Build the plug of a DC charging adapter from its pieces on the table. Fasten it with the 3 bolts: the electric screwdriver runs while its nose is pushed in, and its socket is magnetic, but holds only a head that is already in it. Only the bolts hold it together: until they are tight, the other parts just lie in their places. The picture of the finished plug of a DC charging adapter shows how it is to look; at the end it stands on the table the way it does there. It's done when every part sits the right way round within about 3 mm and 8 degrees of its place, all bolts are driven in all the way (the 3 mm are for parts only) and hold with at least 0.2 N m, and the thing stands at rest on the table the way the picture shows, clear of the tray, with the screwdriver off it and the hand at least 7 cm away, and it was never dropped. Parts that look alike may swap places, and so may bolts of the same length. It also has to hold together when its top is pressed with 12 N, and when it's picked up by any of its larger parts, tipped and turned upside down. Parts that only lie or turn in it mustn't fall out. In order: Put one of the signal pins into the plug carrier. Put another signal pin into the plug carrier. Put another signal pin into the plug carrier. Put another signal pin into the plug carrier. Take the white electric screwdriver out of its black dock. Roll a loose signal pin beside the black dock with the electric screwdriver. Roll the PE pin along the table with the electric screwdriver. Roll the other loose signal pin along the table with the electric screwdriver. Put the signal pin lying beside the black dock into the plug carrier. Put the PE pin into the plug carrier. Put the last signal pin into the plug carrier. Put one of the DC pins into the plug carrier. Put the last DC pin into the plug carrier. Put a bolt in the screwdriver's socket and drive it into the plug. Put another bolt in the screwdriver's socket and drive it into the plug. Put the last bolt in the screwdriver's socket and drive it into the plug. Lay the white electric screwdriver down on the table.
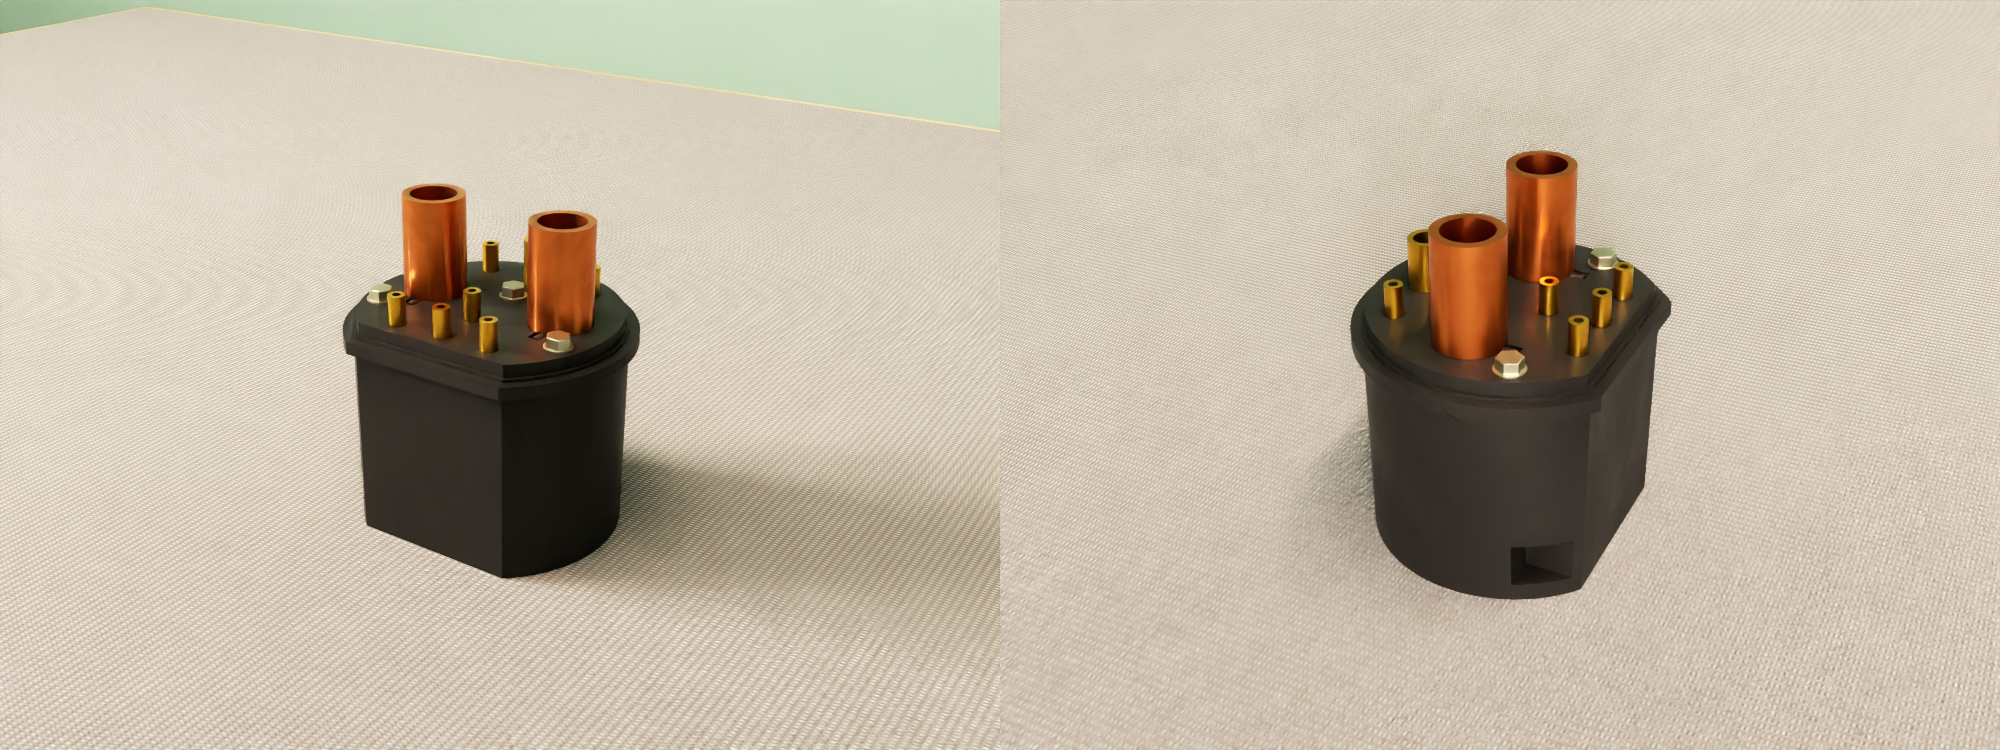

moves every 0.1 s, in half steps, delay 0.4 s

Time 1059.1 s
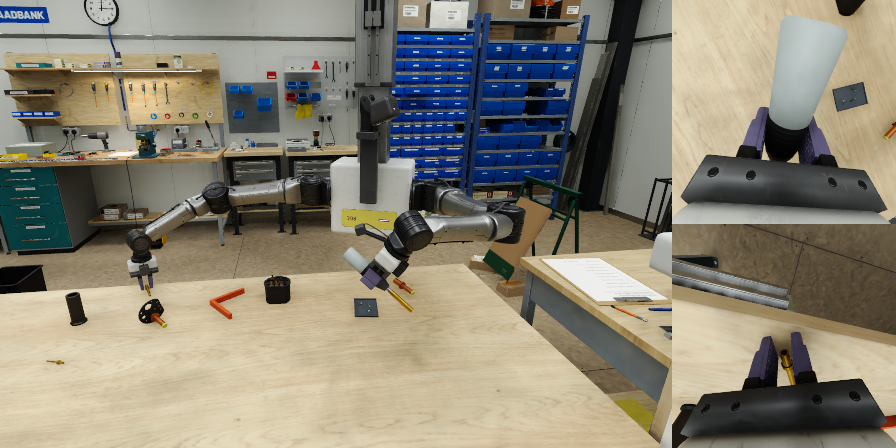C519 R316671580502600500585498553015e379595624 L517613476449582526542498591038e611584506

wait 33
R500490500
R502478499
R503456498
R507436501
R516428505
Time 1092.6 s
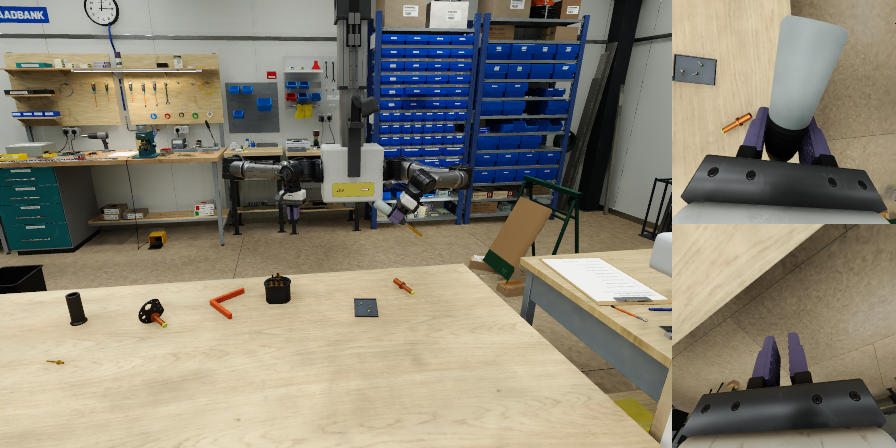C519 R453618626498600501403498526014e385574671 L549613603443582507509498600038e628584662

B501500500
B504500499
B509500498
B516501497
B522501495
B528501494
B533502493
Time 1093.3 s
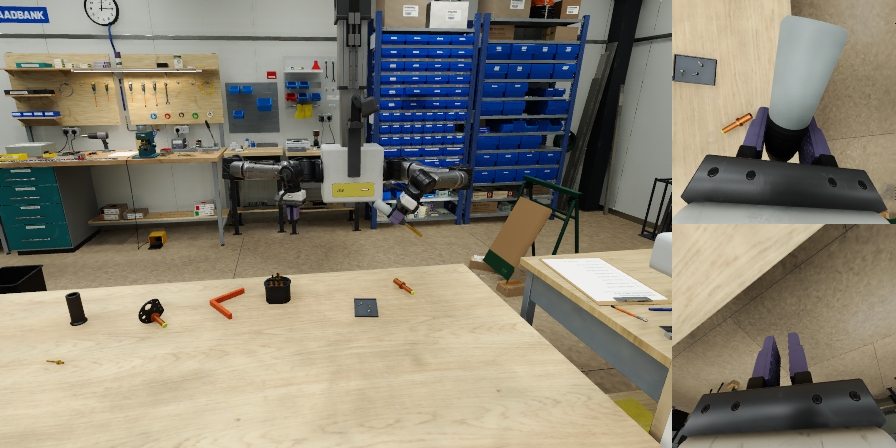C519 R453618625498600501403498526014e385574670 L549613602443582507510498600038e628584661

B538503492
B544503490
B549503489
B553504489
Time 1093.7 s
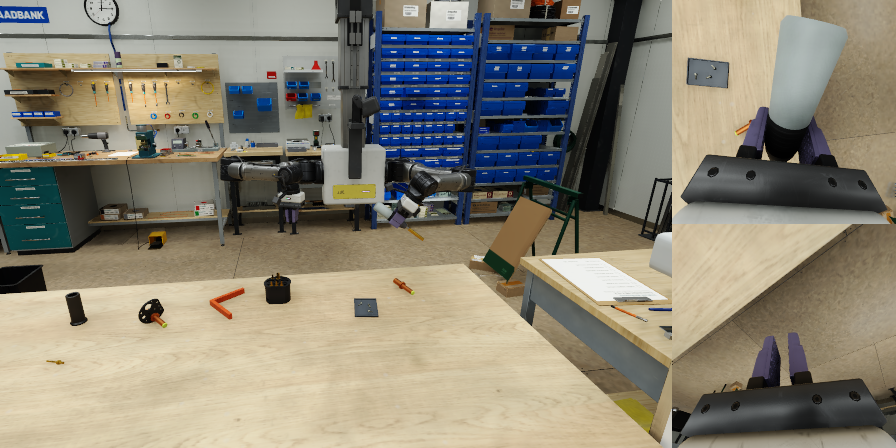C519 R452618616498600501404498527014e385574663 L548613591443582508511498599038e628584651

B557505488
B560506487
B563507486
B567508486
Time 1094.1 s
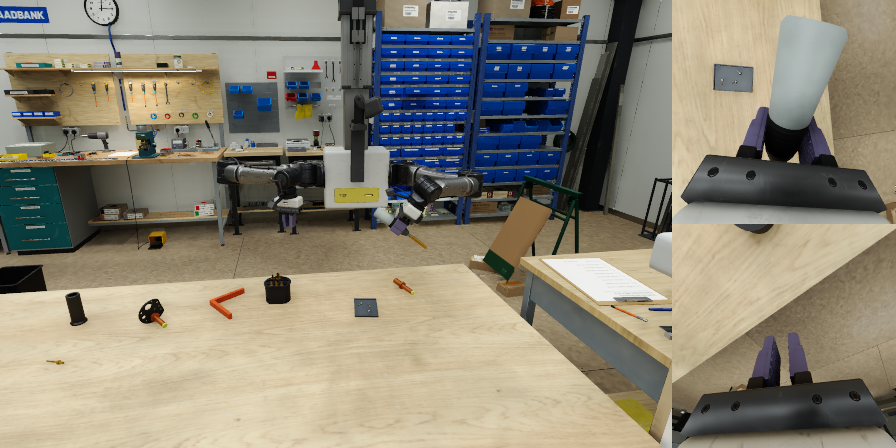C519 R451618598498600501405498530014e386574648 L547613571443582510514498599038e628584629

B569509485
B570510485
B571511484
B572512484
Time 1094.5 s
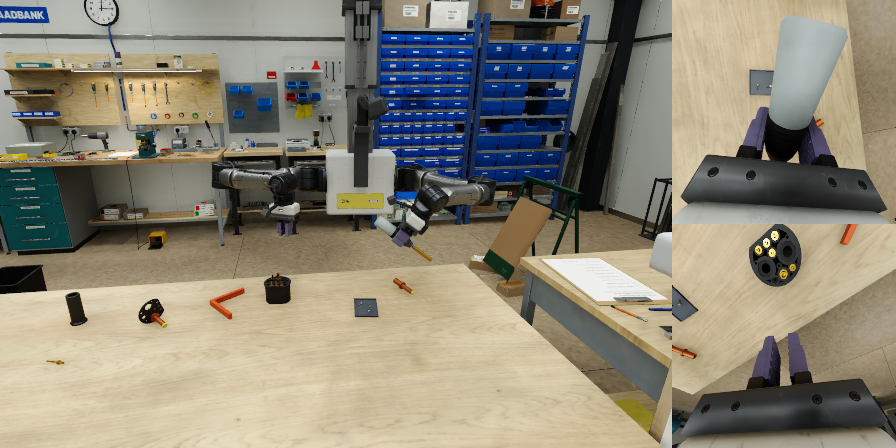C519 R451618574498600501406498534014e387574628 L545613544444582512518498598038e628584599

B573513484
B572514485
B571515485
B570515485
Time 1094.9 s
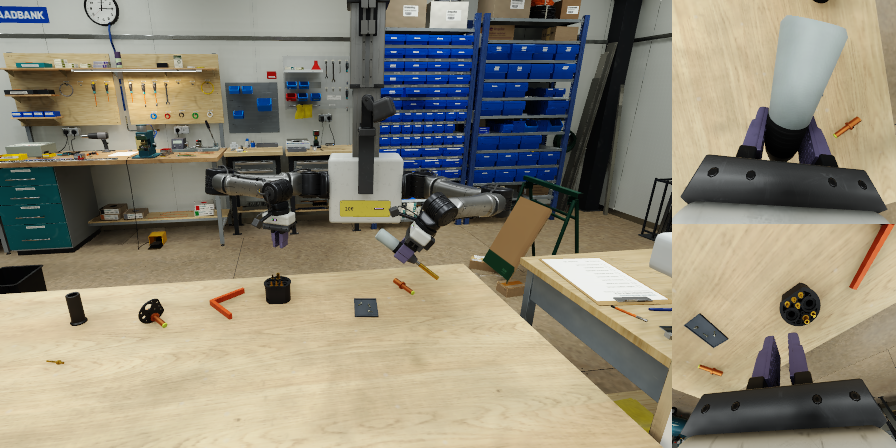C519 R450618547499600501408498539014e388574603 L542613512445582515523498597038e628584564

B568515485
B565515485
B563516486
B560516487
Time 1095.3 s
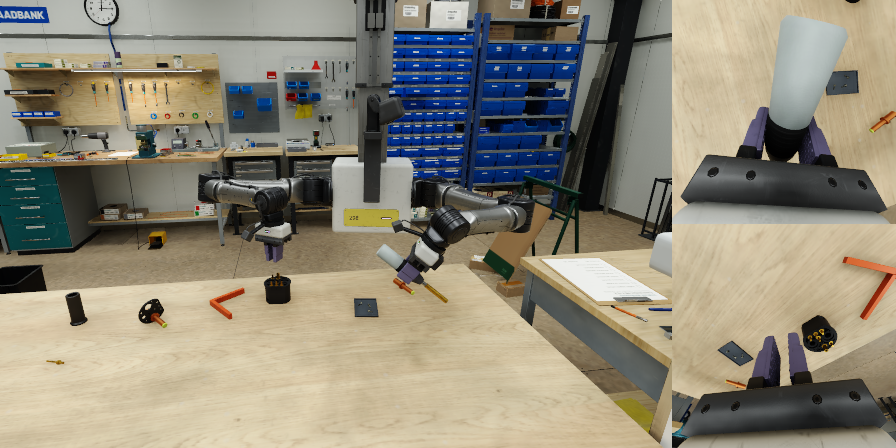C519 R449618519499600501410498543014e390574578 L540612479445582517527498596038e628584528

B556515487
B552515488
B548514489
B543513491
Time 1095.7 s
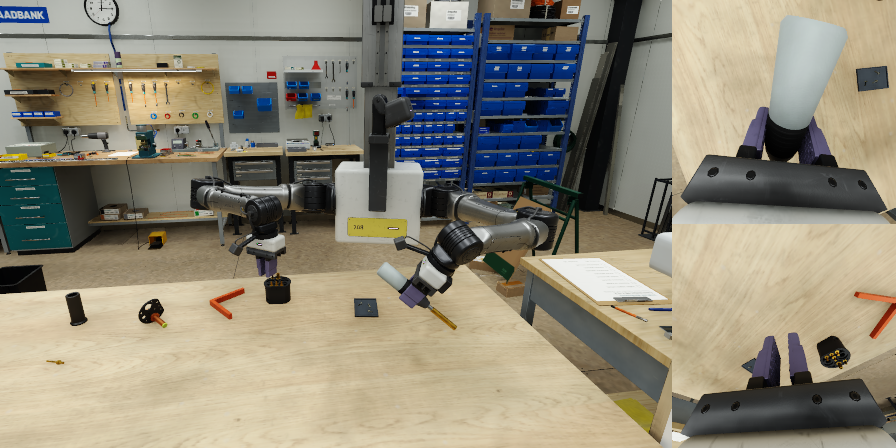C519 R448618494499600501412498547014e392574555 L537613450446582520531498595038e627584494

B537512492
B532510493
B527509493
B522508495
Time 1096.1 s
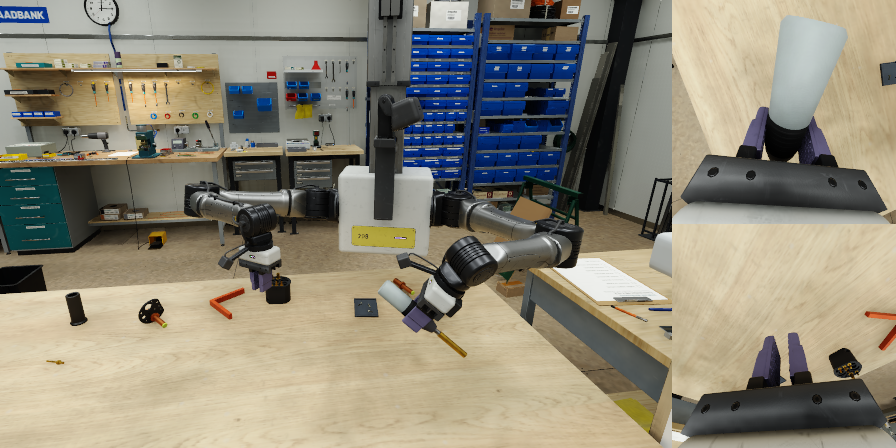C519 R448618474499600501413498550014e394574537 L535612427447582521535498594038e627584467

B517505496
B511503498
hold
hold
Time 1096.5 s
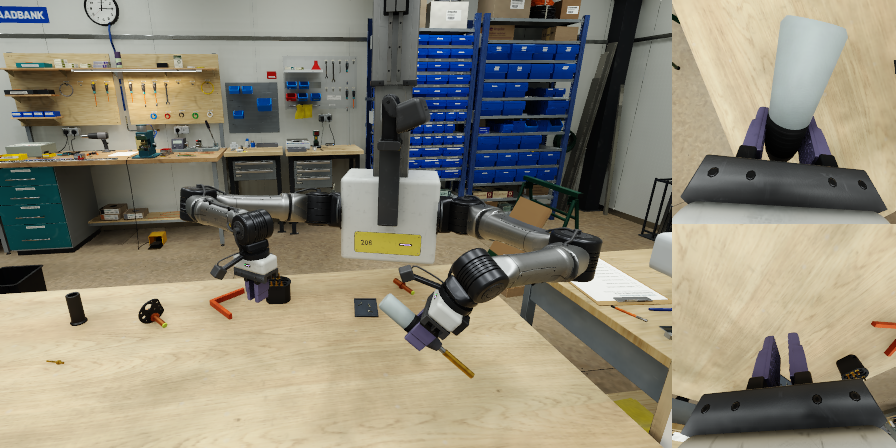C519 R448618462499600501414498552014e395574525 L534612414447582523537498593038e626584450

hold
hold
hold
hold
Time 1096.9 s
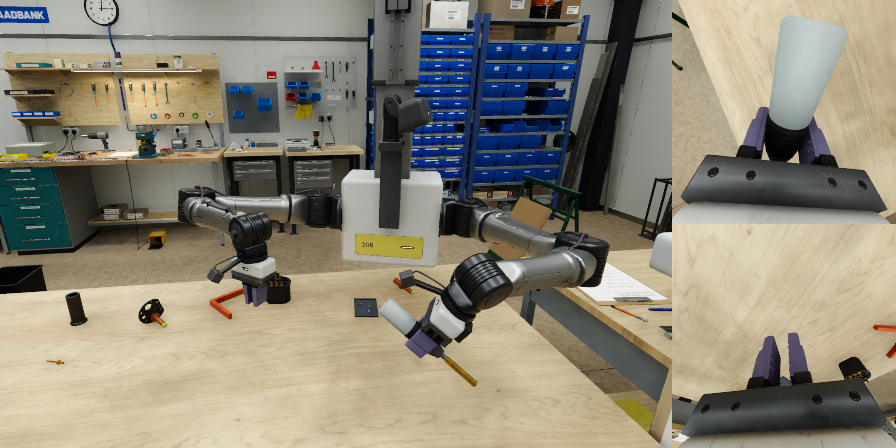C519 R448618458499600501415498552014e395574521 L534612410447582523537498593038e626584444

hold
hold
R500500500
hold
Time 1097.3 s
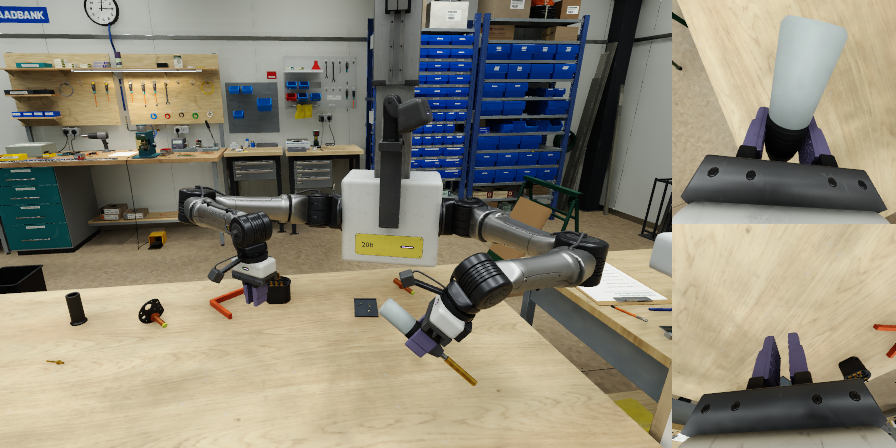C519 R448618459499600501415498552014e395574521 L534612410447582523537498593038e626584444

hold
hold
hold
R499506498
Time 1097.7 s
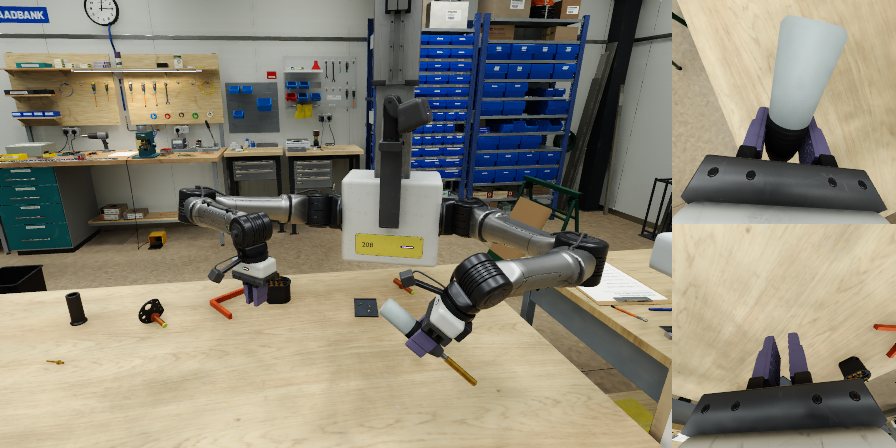C519 R448618459499600501415498552014e395574521 L534613410447582523537498593038e626584444

R499514498
R500520500e500522500 L502496499e498512501
R500526500e500532500
R500532500e500538500 L500496500e496518500
R500534500e500536500 Le496516500
R502538499e500538500 Le494520501
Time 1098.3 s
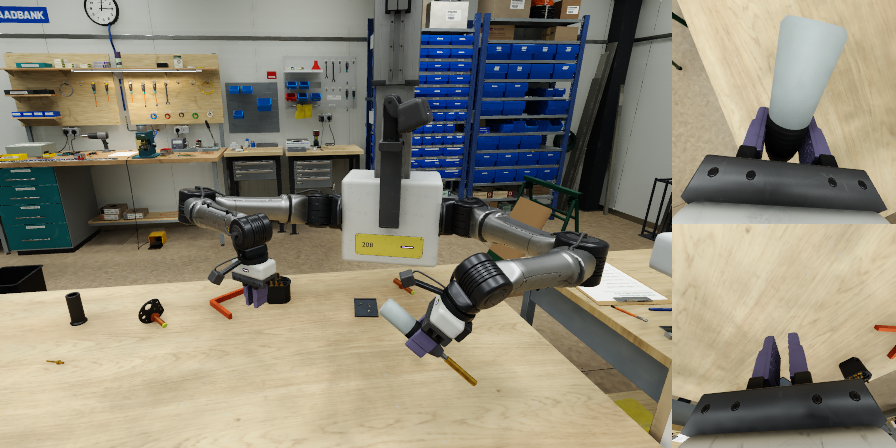C519 R448619459499600501415498552014e395575521 L534613410447582523537498593038e626584444

R500538500e500540500 Le494520501
R500538500e500540500
R500536500e500538500 Le494518501
R499534498
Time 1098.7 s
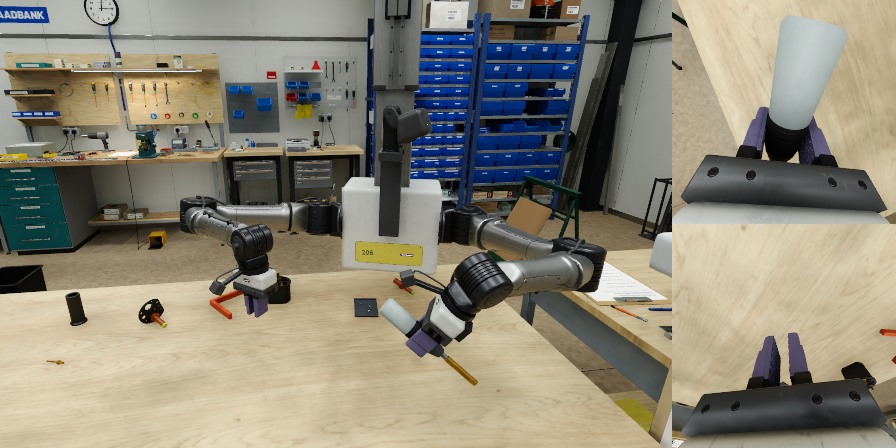C519 R448626459499600501415498552014e395582521 L534612410447582523537498593038e625589444

R499530498e500530500 L502500499e496516500
R499522498
R500518500 L500502500
R502506499e500510500
